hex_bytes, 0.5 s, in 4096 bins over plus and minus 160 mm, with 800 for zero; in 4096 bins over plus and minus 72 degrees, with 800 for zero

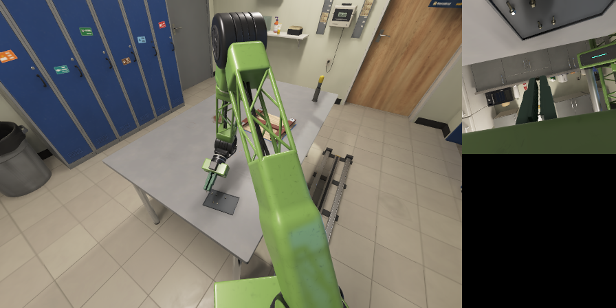R -108 658 487, -35 45 -82, 92 0 -39, 6. Base. Head -5 42. Camera 748, 0 67 74, 100 0 0

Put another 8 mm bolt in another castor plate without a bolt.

800800800800800800FFF83A7D7752800800
